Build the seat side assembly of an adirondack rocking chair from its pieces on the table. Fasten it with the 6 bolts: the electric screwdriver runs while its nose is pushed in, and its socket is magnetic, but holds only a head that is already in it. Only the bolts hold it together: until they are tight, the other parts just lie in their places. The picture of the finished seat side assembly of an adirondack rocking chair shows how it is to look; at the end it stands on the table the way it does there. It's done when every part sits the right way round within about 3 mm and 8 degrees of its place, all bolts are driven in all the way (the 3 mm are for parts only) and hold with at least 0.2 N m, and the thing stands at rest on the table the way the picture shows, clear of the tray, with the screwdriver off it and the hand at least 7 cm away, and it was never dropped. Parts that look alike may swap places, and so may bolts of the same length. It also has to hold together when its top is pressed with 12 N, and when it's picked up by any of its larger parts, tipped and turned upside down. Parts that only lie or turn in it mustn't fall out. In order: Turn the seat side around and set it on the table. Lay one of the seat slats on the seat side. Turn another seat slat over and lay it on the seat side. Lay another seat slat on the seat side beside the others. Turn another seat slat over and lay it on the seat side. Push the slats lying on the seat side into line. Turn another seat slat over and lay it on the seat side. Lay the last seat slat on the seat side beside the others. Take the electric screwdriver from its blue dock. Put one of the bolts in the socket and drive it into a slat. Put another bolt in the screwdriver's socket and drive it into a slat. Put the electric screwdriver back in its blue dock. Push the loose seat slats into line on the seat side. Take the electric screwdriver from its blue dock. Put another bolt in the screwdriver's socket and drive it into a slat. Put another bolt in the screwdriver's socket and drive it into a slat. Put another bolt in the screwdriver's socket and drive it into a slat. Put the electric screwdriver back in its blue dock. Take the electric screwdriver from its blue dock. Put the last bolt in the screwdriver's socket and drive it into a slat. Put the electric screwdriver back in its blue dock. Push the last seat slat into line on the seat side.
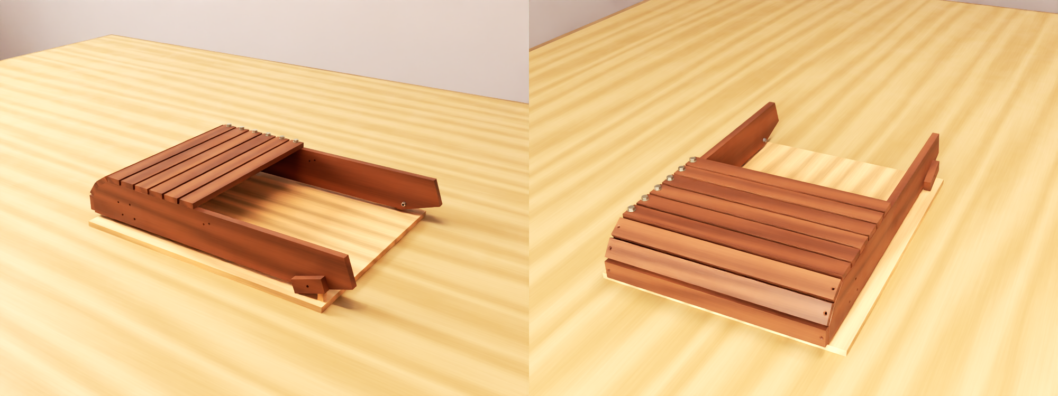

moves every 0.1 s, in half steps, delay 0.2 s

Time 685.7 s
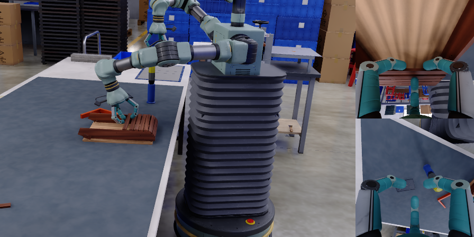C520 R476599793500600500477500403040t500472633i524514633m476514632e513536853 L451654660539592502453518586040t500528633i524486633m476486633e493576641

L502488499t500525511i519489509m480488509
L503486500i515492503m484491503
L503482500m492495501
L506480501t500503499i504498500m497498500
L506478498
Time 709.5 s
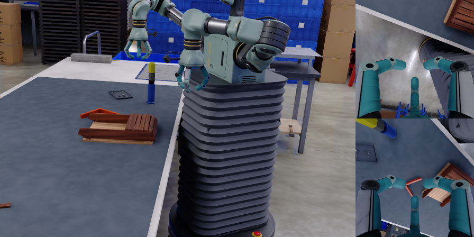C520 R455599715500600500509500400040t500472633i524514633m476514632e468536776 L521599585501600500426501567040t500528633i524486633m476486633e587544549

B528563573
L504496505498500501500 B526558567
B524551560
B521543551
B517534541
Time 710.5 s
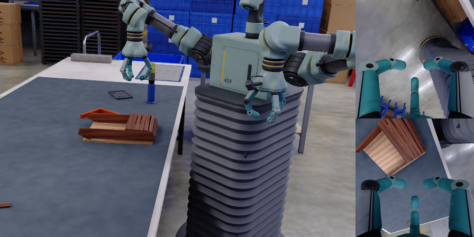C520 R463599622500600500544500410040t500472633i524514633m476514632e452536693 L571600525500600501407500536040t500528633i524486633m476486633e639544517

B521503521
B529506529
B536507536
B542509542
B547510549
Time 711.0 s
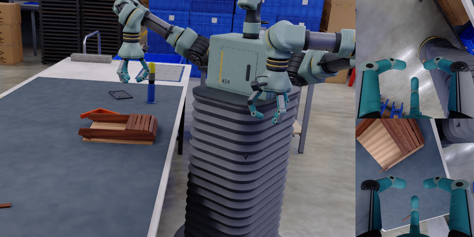C520 R458599608500600500549500413040t500472633i524514633m476514632e443536673 L572599517501600500405501530040t500528633i524486633m476486633e643544512

B552511554
B556512558
B559513561
B561514563
B562514564
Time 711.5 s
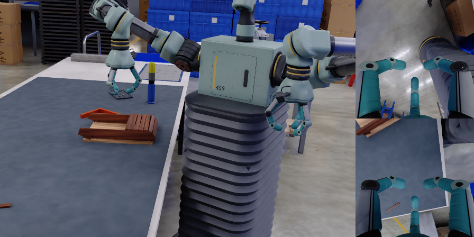C520 R455599565500600500564500423040t500472633i524514633m476514632e427536624 L583599496501600500401501513040t500528633i524486633m476486633e654544503

B562514563
B561513562
B558513560
B555512557
B551511552
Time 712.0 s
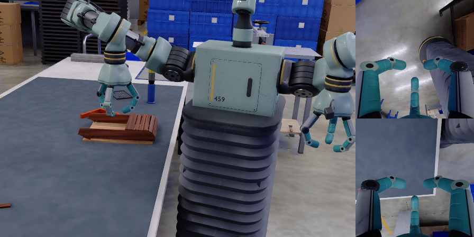C520 R461599511500600500579500439040t500472633i524514633m476514632e421536564 L601600472501600501400501491040t500528633i524486633m476486633e668544495

B546509547
B539508541
B533507534
B526505526
B518503518
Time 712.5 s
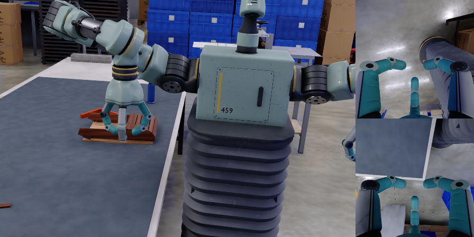C520 R473599473500600500588500453040t500472633i524514633m476514632e424536521 L618600457500600501403501475040t500528633i524486633m476486633e679544492

B510502510
hold
hold
hold
hold
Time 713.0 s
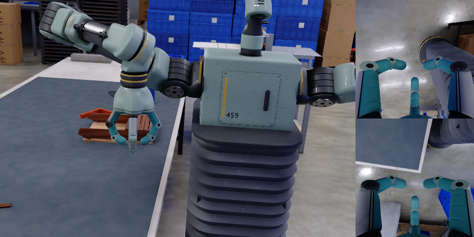C520 R478599463500600500590500457040t500472633i524514633m476514632e426536511 L623599454500600501405500470040t500528633i524486633m476486633e682544491

hold
hold
hold
hold
hold
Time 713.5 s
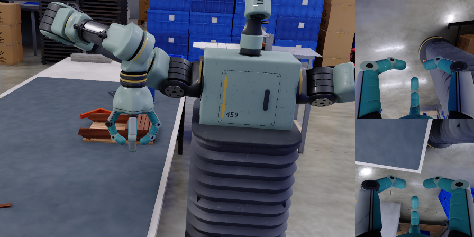C520 R477599462500600500590500457040t500472633i524514633m476514632e426536511 L623600453500600501405501470040t500528633i524486633m476486633e682544491

hold
hold
hold
hold
hold
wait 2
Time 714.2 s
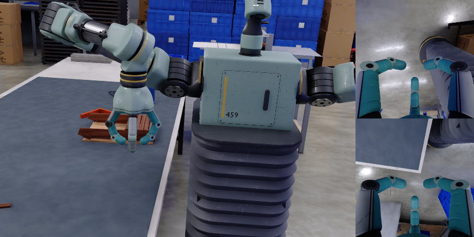C520 R477599463500600500590500457040t500472633i524514633m476514632e426536511 L623599454500600501405501470040t500528633i524486633m476486633e682544491

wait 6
R494500505
R482504509e488518507
R462514513500498500500
R441522517500496500500e463556530
R417532521500494500500
R399538525500494500500e447592558
R386544531500492500500
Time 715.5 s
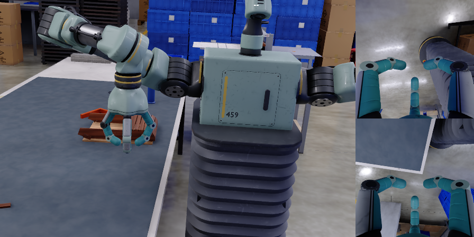C520 R471601464500600500591500458040t500472633i524514633m476514632e421543516 L623599454500600501405501470040t500528633i524486633m476486633e682544491

R378550534500492500500e454606576
R375550537500492503500
R374548538500492503500
R372544536500492503500
R373542534
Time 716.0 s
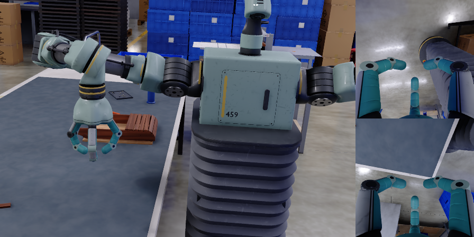C520 R449611470501600500593499463040t500472633i524514633m476514632e412562531 L622599454500600501405501470040t500528633i524486633m476486633e682544491

R373544534501494502500
R374546532501492502500
R373548534500492503500
R371548538500492503500
R372548539500492503500
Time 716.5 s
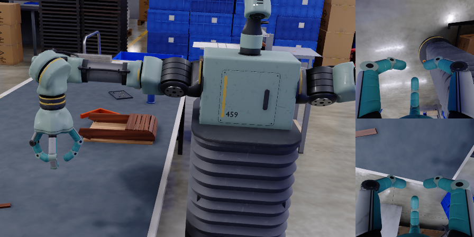C520 R423620476501600500595499467040t500472633i524514633m476514632e410576545 L622599454500600501405501470040t500528633i524486633m476486633e682544491

R372546539500492503500
R374546538500492503500
R371546538500492503500
R372546536500492503500
R376546534498492501500
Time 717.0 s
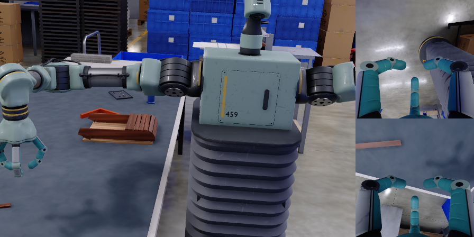C520 R398630483500600500596500473040t500472633i524514633m476514632e410582552 L622599454500600501405501470040t500528633i524486633m476486633e682544490

R387542529500492503500
R401538527
R422528522500496503500
R441522519
R464510513498498501500
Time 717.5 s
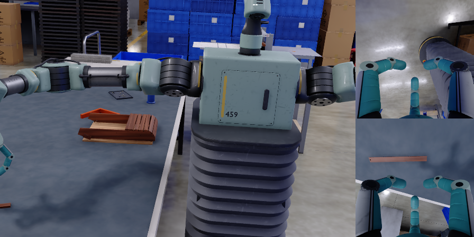C520 R375639489500600500597500478040t500472633i524514633m476514632e410580549 L622599454501600501405501470040t500528633i524486633m476486633e682544490

hold
hold
hold
hold
hold
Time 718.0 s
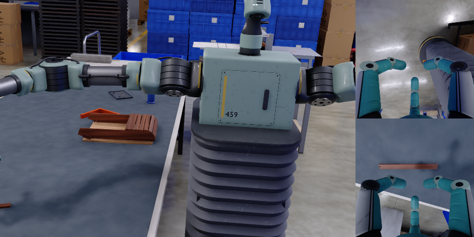C520 R369642490500600500598500479040t500472633i524514633m476514632e410579548 L622599454501600501405501470040t500528633i524486633m476486633e682544491

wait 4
B505501503
B513503508
B519504511
B515504508
hold
hold
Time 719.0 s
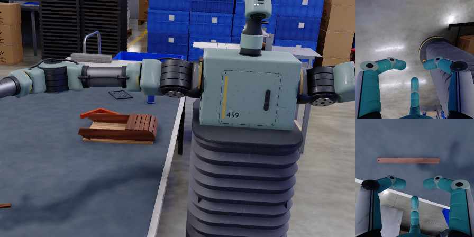C520 R371642481500600500598500481040t500472633i524514633m476514632e411579538 L625599450501600501405501468040t500528633i524486633m476486633e684544488

hold
hold
R502498499
hold
hold
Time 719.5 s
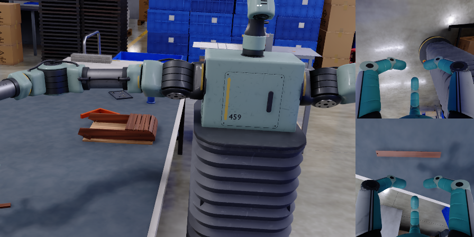C520 R371642481500600499598500481040t500472633i524514633m476514632e411579539 L625599451501600500405501468040t500528633i524486633m476486633e684544488

hold
hold
hold
hold
hold
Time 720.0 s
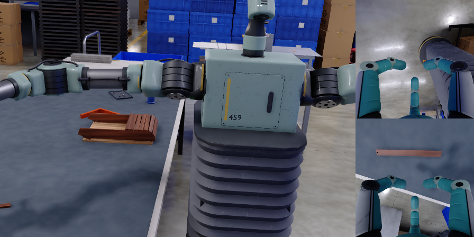C520 R371642480500600500598500481040t500472633i524514633m476514632e411579539 L626599449501600501405501468040t500528633i524486633m476486633e684544488

hold
hold
hold
hold
hold
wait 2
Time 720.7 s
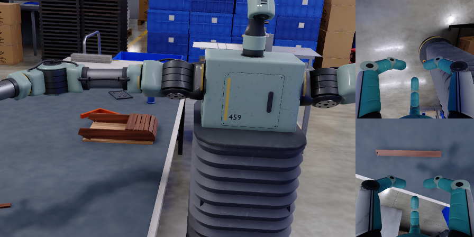C520 R371642480500600500598500481040t500472633i524514633m476514632e411579539 L626599449501600501405501468040t500528633i524486633m476486633e684544488

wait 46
R502498506
R499504511
R495516525
R487532541500502500500
R483546558
R479556566
R478564564
R482568554e503502516
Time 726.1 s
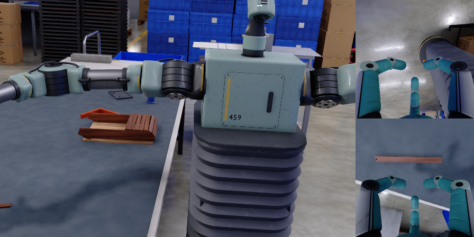C520 R369647486500600500598500480040t500472633i524514633m476514632e412582543 L626599449500600501405501468040t500528633i524486633m476486633e684544488

R487568538498502501500
R495564522
R500556510e496486480
R503544503
R503530503
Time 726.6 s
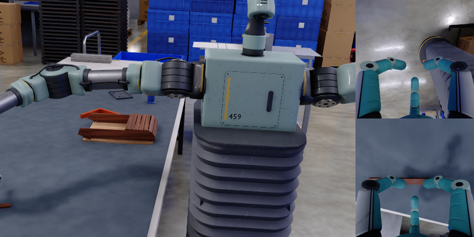C520 R366661495500600500598500480040t500472633i524514633m476514632e412583544 L626599449501600501405501468040t500528633i524486633m476486633e684544487

R503518503
hold
R503502503
hold
hold
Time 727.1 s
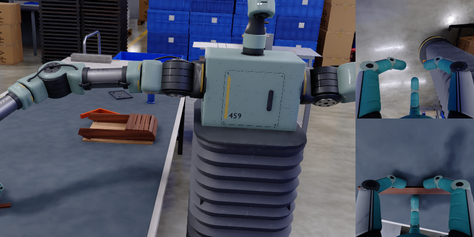C520 R366667495500600499598500479040t500472633i524514632m476514632e412581542 L626599449500600501405501468040t500528633i524486633m476486633e684543487

Rt500505500i496498500m504498500
hold
Rt500512500i490494500m510494500
Ri491494501m510494501
R503498503t500498500i500500501m500499500
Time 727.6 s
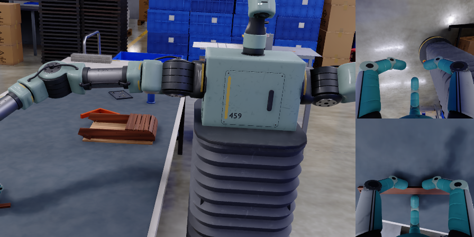C520 R366667495500600499598500479029t500478632i520512632m480512632e412581542 L626599449500600501405501468040t500528633i524486633m476486633e684543487

R503496503t500498499i499500498m502499498
Rm502499497
Rt500503499i497499498m505498498
R503494503
hold
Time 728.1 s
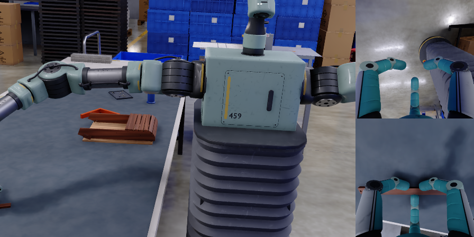C520 R366667495500600499598500479023t500480631i516509631m483510631e412581542 L626599449501600501405501468040t500528633i524486633m476486633e684543487

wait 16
Rm503497498
hold
hold
hold
hold
